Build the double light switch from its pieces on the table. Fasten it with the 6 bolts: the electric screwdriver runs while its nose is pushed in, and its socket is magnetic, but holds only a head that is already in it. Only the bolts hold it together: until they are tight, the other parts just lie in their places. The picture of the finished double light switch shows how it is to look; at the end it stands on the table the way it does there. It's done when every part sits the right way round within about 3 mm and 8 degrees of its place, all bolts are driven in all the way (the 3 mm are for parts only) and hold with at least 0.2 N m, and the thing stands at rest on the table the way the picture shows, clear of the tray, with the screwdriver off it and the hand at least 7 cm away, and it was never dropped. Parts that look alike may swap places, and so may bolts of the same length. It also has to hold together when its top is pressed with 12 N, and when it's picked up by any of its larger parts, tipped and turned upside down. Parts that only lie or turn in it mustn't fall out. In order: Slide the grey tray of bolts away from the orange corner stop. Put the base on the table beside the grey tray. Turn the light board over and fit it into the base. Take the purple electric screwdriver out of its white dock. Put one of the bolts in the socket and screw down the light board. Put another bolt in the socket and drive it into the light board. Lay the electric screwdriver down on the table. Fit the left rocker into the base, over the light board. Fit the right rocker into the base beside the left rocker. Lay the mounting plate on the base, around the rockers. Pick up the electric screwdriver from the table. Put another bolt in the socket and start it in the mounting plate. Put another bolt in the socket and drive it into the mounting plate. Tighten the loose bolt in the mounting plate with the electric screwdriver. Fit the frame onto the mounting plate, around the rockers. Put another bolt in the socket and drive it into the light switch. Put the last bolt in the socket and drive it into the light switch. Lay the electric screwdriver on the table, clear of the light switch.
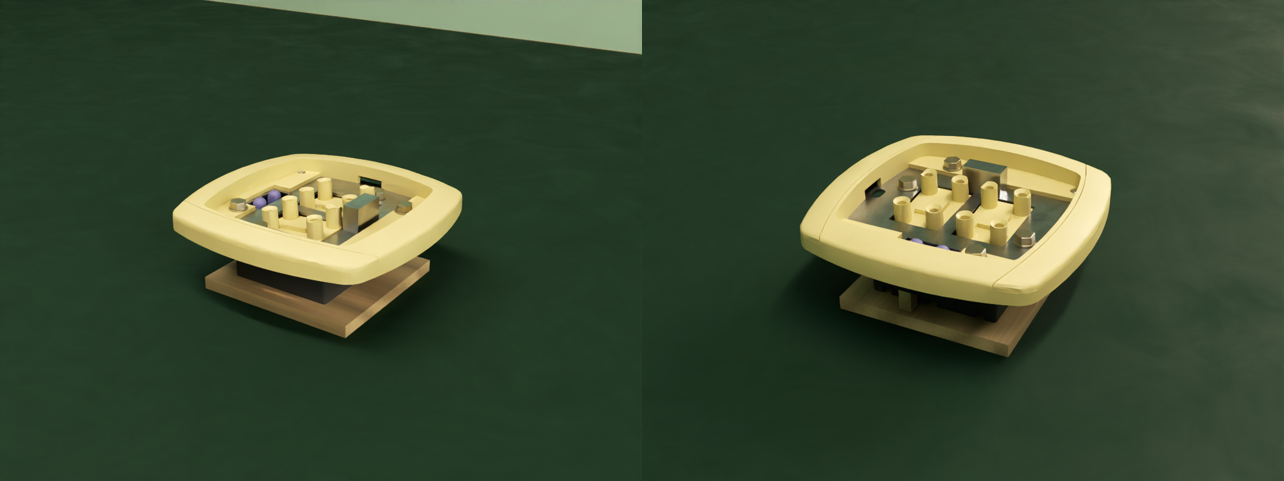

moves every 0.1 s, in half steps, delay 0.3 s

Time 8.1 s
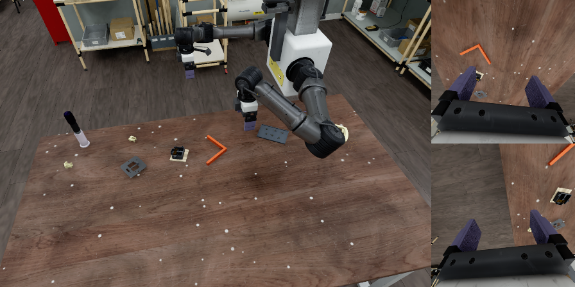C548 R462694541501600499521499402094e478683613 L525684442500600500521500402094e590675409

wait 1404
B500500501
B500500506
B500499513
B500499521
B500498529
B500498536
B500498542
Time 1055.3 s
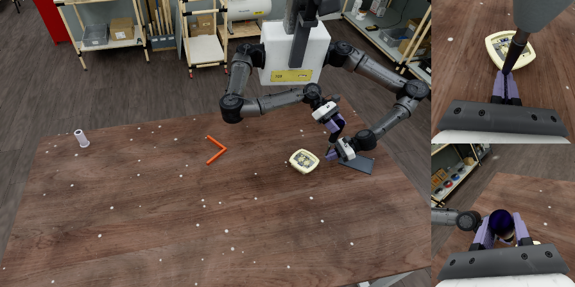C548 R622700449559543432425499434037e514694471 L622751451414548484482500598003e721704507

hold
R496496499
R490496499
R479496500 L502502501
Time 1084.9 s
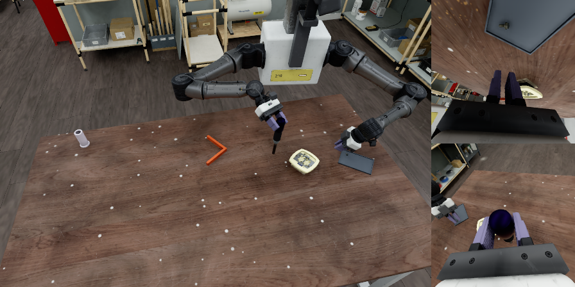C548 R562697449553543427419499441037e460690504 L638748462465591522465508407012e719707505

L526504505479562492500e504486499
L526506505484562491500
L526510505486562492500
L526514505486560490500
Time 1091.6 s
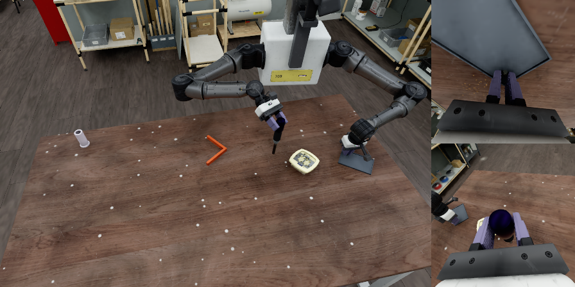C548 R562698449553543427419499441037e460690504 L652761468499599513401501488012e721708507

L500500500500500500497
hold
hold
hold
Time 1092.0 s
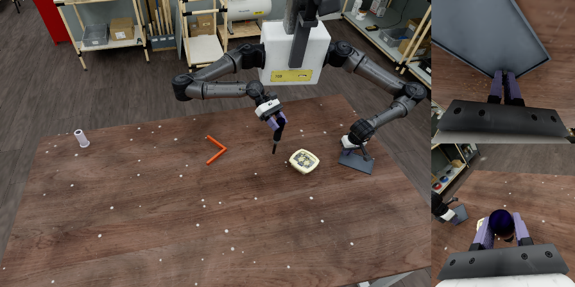C548 R562697449553543427419499441037e460690504 L652761468499599513401501488009e721708507

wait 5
L501494498
L501488496
L501486484500498500500
L499490468500496500500e488490484
L496498470500496500500
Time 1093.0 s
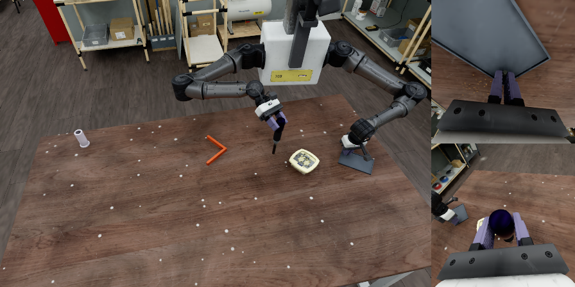C548 R562698449553543427419499441037e460690504 L652760467499599513401501488009e721707507

L499508483
L500514494500498500500
L501512498500498500505
hold
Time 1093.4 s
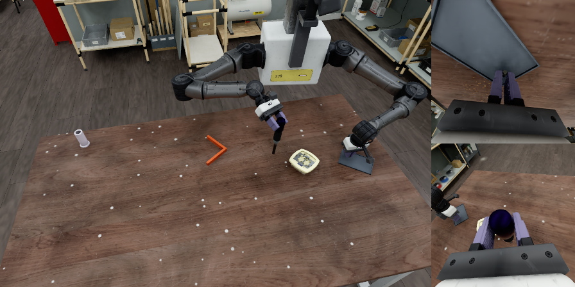C548 R562697449553543427419499441037e460690504 L652760462499599513401501485009e719706505

hold
hold
L500500500
hold
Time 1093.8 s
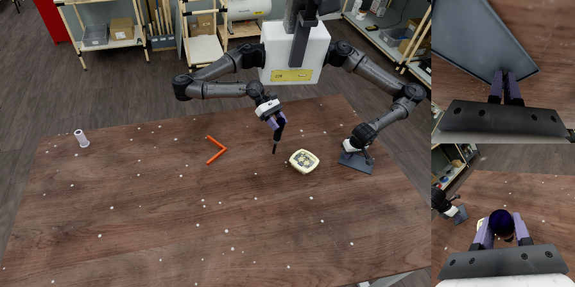C548 R562697449553543427419499441037e460690504 L652761462498599513401501484009e718707505

hold
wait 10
L500494500
L500486500500500500496
L501478498506500502500
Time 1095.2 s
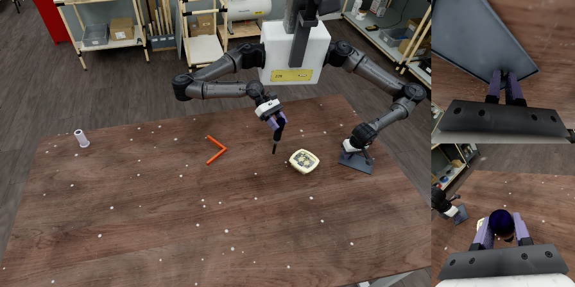C548 R562697449553543427419499441037e460690504 L652761462498599513401501484014e718707505

L501474498514500502500
L500476500516502503506
L500480500514502502500
L500490500510500501500
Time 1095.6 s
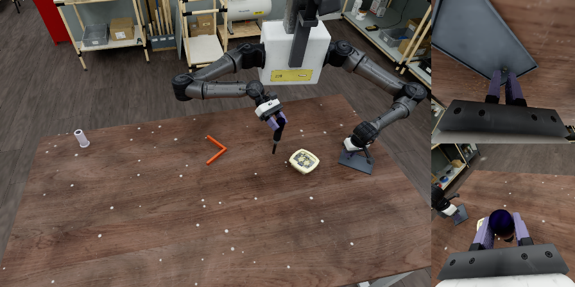C548 R562698449553543427419499441037e460690504 L652757462497598518401500484014e718706504

hold
L498500499
hold
hold
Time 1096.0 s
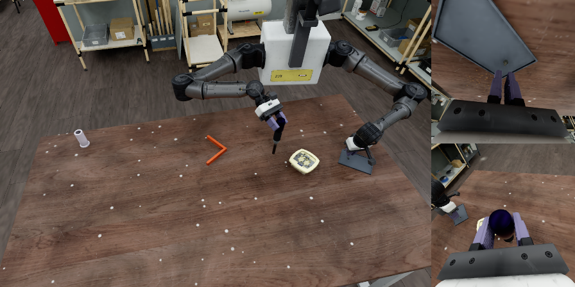C548 R562697449553543427419499441037e460690504 L652754462497597525401501485010e717705503

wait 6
Le502484499
Le502464494
Re500508500 Le502452492
L501500498e501450490
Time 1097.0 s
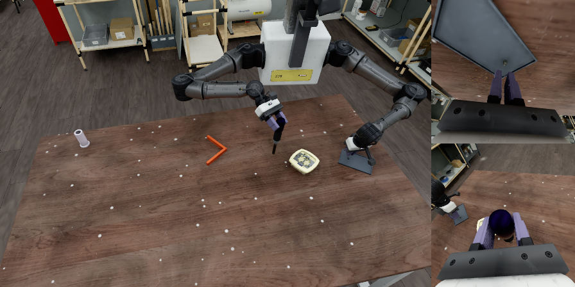C548 R562697449553543427419499441037e460690504 L652755462497597525401501485010e717704502

Re500504500 Le496450491
R500496500498500499500 Le494450492
Le493446490
Le491450489
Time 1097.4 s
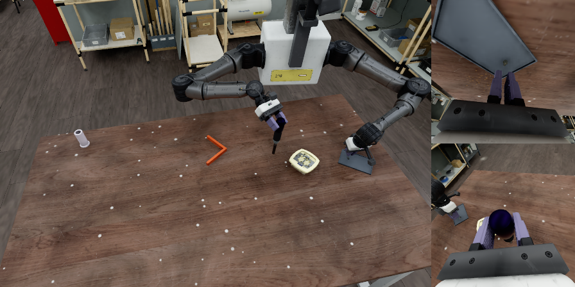C548 R562698449553543427419499441037e460692503 L652755462497597525401501485010e717694500

Le490452491
Re501502498
Le496488499
hold
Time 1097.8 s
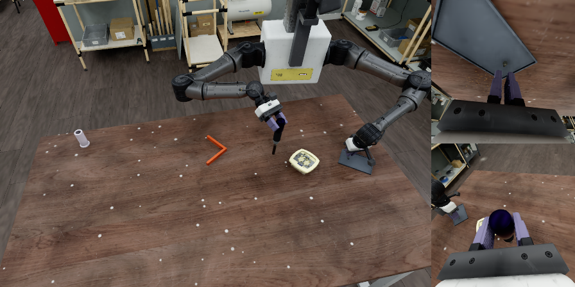C548 R562697449553542427419499441037e460690504 L652754462497597525401501485010e714682498

hold
hold
hold
hold
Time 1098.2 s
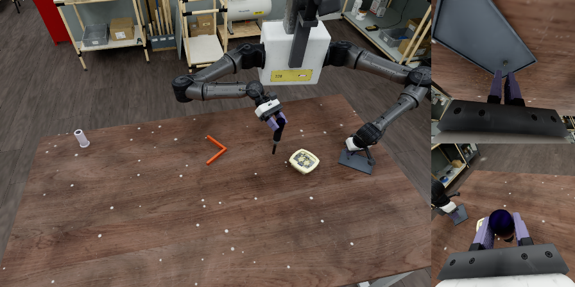C548 R562697449553543427419499441037e460692504 L652754462497597525401501485010e714681498

hold
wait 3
L500500500
hold
hold
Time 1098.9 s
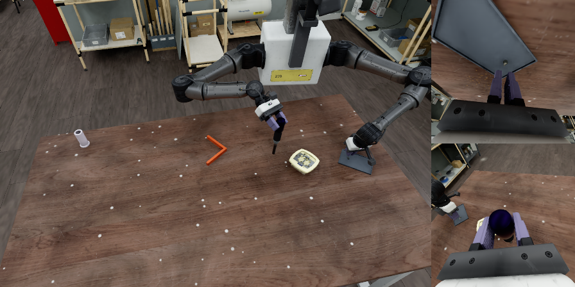C548 R562697449553543427419499441037e460692504 L652755462497597525401501485010e714681497

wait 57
L500502500
L499508502
L499516504
L499524504
L499526504
L499520504
L499514504
